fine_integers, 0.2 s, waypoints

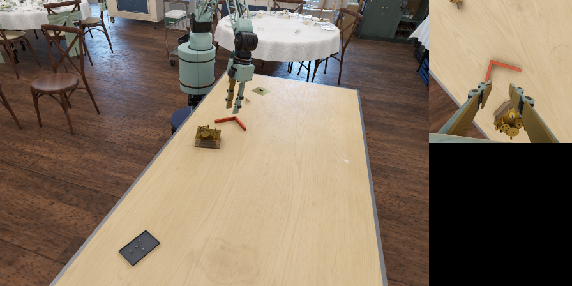R 150 -906 124, -13 -5 -99, 43 -90 -1, 53. Base. Camera -91 -2228 867, 9 80 -59, 100 -9 2
14979,-90633,12382,30333,6884,-2194,5278,0,0,0

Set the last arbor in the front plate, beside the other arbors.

14993,-90620,12487,30288,6833,-2179,5277,4808,10563,5
